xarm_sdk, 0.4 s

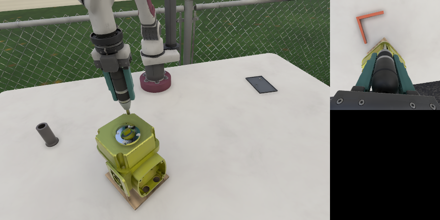R 433 -155 259, -2 4 -100, 25 97 3, 36. Camera 866 -125 561, -74 15 -65, 22 97 -4
arm.set_servo_cartesian([433.3, -155.4, 259.4, 178.0, -1.5, 165.7])
arm.set_gripper_position(380)

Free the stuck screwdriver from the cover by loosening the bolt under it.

arm.set_servo_cartesian([430.9, -151.3, 249.5, 175.5, -2.9, 165.8])
arm.set_gripper_position(274)
